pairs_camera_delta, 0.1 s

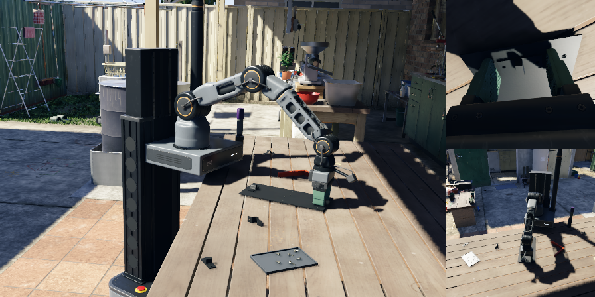R 340 171 1578, -4 97 24, -45 20 -87, 62. Base. Camera 571, 3 -97 -25

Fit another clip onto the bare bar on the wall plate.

position x=-1 y=-24 z=+0 rotation rx=+0.1 ry=-1.9 rz=-0.5 grip=+8 | base forward=+0 left=+0 turn_left=+0.0
